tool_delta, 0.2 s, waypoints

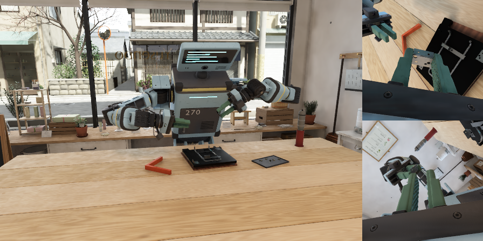R 23 250 1095, 95 17 24, -27 85 46, 14. L 195 211 1171, -82 57 -3, 52 76 38, 29. Base. Camera 1201, 0 21 98, 100 1 0

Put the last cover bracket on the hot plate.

R500500500500500500500 L494493520508505468472
